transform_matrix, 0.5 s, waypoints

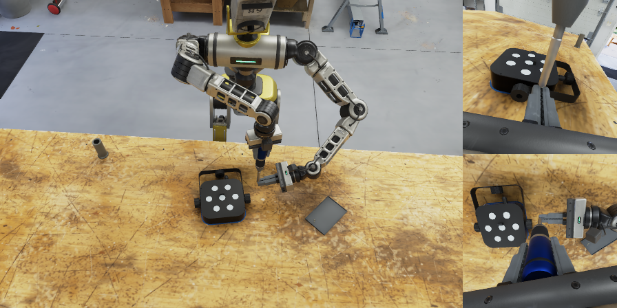R 446 73 272, 1 -1 -100, -33 94 -1, 34. L 445 82 85, 17 -95 -25, -98 -18 0, 2. Base. Camera 1161 20 1245, -59 -4 -81, -7 100 0
right matrix: -0.945 -0.328 0.007 0.446 -0.328 0.945 -0.008 0.073 -0.004 -0.010 -1.000 0.272; gripper: 0.034
left matrix: 0.043 -0.984 0.172 0.445 -0.251 -0.177 -0.952 0.082 0.967 -0.002 -0.254 0.085; gripper: 0.002
base: 0.000 0.000 0.000

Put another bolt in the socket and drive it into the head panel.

right matrix: -0.741 -0.671 0.001 0.445 -0.671 0.741 0.005 0.073 -0.004 0.003 -1.000 0.270; gripper: 0.024
left matrix: 0.043 -0.984 0.172 0.445 -0.246 -0.177 -0.953 0.081 0.968 -0.002 -0.250 0.086; gripper: 0.000
